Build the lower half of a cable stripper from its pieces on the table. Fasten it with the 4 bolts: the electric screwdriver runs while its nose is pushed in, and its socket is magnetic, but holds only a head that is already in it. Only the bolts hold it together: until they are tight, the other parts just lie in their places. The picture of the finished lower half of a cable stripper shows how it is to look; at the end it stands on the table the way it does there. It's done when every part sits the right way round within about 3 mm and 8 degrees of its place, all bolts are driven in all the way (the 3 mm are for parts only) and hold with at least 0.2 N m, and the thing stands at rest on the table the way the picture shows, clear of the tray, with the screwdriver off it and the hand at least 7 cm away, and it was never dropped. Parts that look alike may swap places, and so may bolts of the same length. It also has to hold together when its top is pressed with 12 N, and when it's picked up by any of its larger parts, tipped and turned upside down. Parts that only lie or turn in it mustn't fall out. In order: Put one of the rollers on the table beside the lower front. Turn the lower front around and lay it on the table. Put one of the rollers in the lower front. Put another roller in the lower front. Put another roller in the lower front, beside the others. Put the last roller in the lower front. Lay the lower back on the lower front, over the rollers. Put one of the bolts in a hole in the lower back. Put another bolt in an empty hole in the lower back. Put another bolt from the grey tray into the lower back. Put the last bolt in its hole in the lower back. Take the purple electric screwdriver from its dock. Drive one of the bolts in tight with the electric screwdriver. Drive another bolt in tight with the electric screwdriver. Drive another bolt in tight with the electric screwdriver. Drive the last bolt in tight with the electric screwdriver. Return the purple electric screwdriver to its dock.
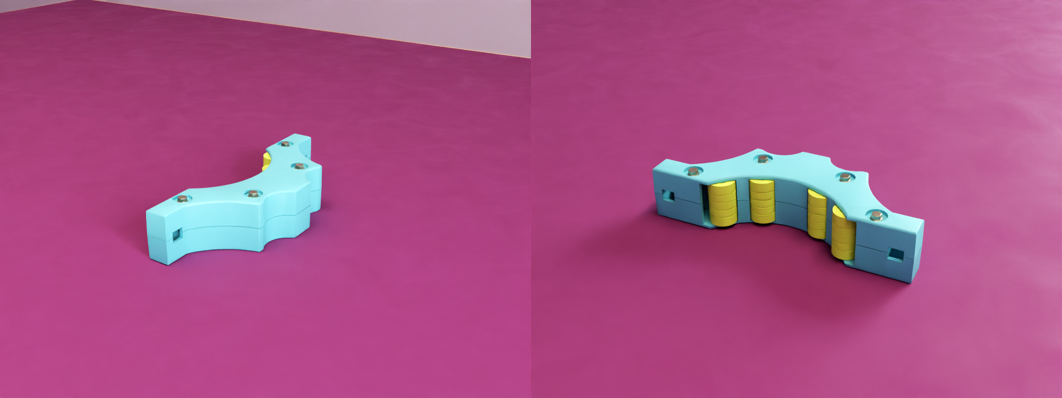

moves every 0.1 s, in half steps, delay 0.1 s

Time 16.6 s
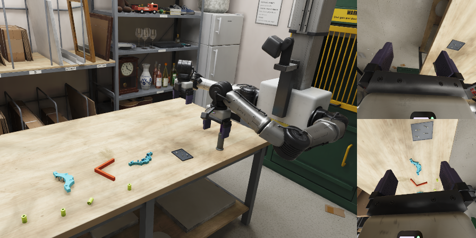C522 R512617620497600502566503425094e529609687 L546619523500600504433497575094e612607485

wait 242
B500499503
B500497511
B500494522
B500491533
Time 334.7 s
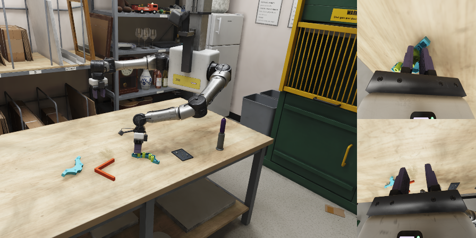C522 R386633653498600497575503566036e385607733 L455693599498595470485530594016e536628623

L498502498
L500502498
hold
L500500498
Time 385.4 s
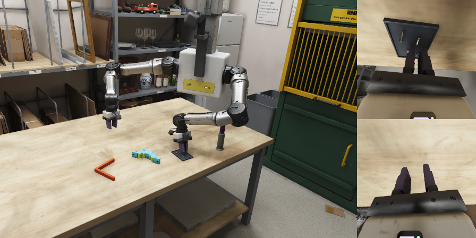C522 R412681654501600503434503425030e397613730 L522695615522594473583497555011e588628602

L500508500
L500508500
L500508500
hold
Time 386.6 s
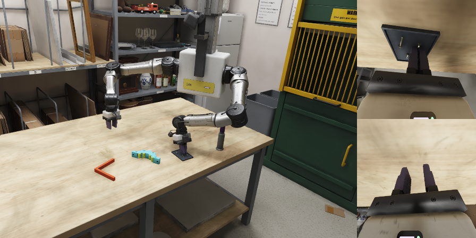C522 R412681654501600503434503425030e397613730 L522698615522594473583497556002e587630602

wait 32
R500500500500500500490
R508500497498500498500 L500496500
R519500490496498498500 L500490500
R540500483495494493500 L502480500
R559498477493492491500 L502472498502498500500
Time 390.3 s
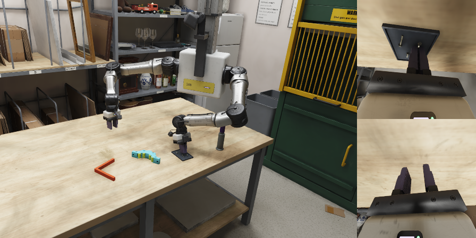C522 R414681654502600502435503424025e397613730 L522697615522594473583497556002e587629602

R580496472490492487500 L502470498507492505500
R597496468488490484500 L504474501517484512500
R603496465486490482500 L508484503526472519500
R605498465486490482500 L510496503533460528500
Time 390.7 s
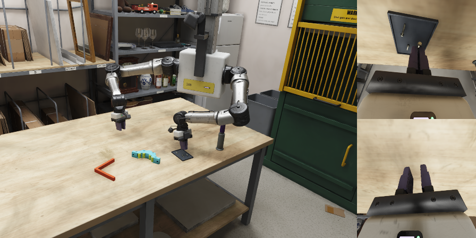C522 R430680648511599495440503420020e397616725 L523691615519596480579497561002e591627601

R604496463488488482500e510520455 L508502503538454537500
R602496461488488482500 L506504501537450545500
R602496459488490480500 L506504497531452544500
R604496459490490481500 L506504497525458541500
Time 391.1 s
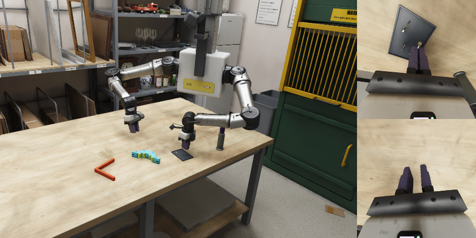C522 R452679640525596487447502415020e400621716 L523690616495600508556496583002e608633603

R602496461490488481500 L502502498516468534500
R600496462488488480500e523528443 L501502496509480523500
R597496466488490480500 L498502498504490513500
R599494468490490481500
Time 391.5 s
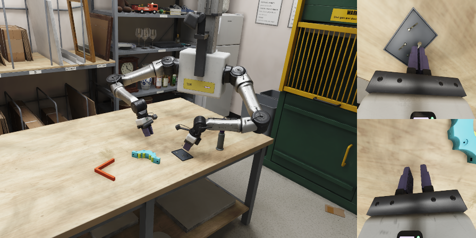C522 R474678632540590483455503411020e404628703 L524690615468593517535495594002e621639608

R599496470490488481500
R599498468490488481500
R593500469492490483500
R586504473494492483500
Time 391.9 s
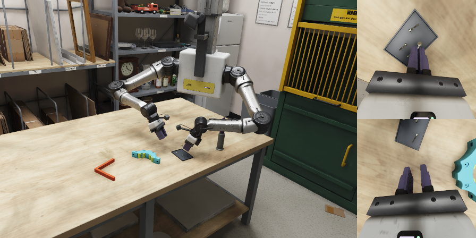C522 R495677626554582481463502407020e412636692 L524690615466592517534495594002e622640609

R573512479494494487500
R559522481495496491500
R542522487 L500500500
R523514493
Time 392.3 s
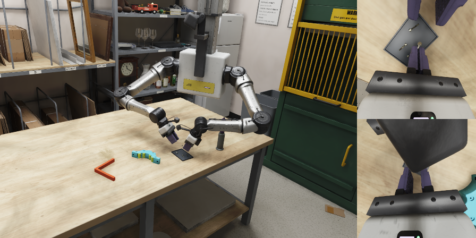C522 R511680621562576481468502405020e421643684 L524690615466592517534495594002e622640609

R509508495500500500500
hold
hold
hold
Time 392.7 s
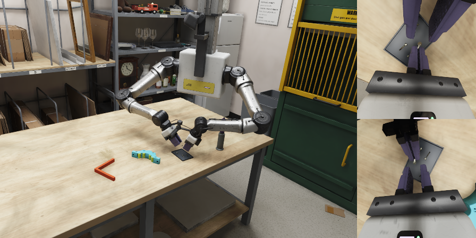C522 R514682620563575481469502405020e424645682 L524690615466592517534495594002e622640609

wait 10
R500500500500500500492
R504502501
R510506499
R512510500500500502500
R512512500
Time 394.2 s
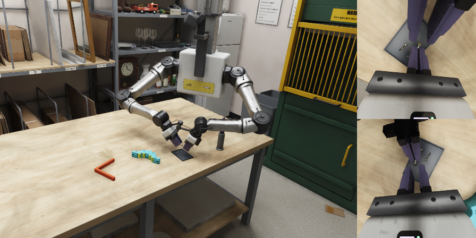C522 R515683620563575481469502405012e424646681 L524690615466592517534495594002e622640609

R508510497e507498493
R506508497
R504504499
R504504501 L500500500
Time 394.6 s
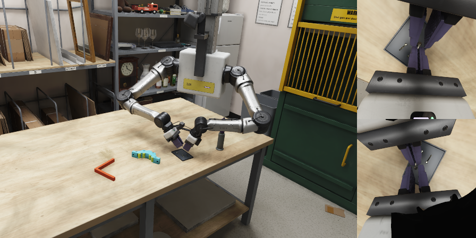C522 R517685619562576481468502405012e426646680 L524690615466592517534495594002e622640609

R502502500
R500502498
R500502498500500500488
hold
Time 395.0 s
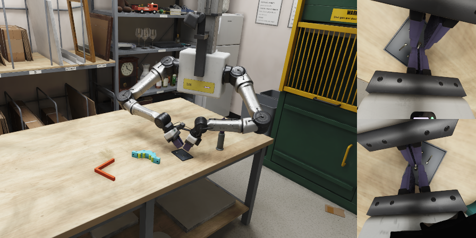C522 R518685619562576481468502405012e426646680 L524690615466592517534495594002e622640609

hold
hold
hold
hold
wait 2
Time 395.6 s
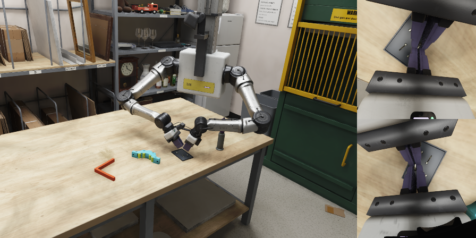C522 R518686619562576480468502405006e426646680 L524690615466592517534495594002e622640609

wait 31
L500500500500498500515
L500500500500498500509
hold
hold
hold
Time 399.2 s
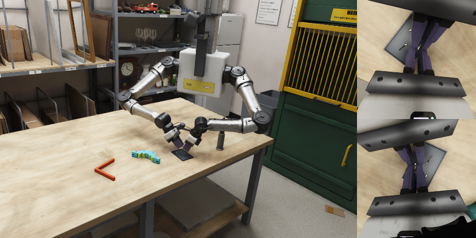C522 R518686619562576481469502405006e426646680 L524690615466592517533495594011e622640609

R498496500 L502496498
R496492501 L504490499
R490486501500500502500 L506484497
R484480500501500504500 L508480497
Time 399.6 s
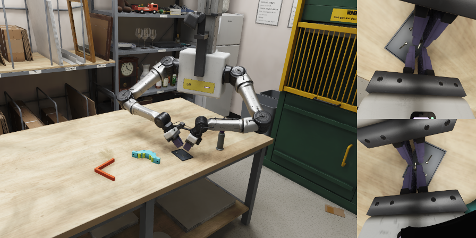C522 R517684619562576481468502405006e426646680 L524689615466592517533495594011e623639609

R469478494505500511500 L508480497
R453478486508500519500 L508484497
R435482474510500530500 L504490499
R420486464515500538500
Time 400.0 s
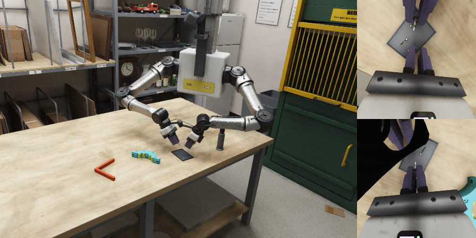C522 R509680617553583484468502405006e423641679 L526685614466592517533495594011e625637608

R411486456517500544500
R407486454518500549500
R411490456518500547500
R416496461515500542500
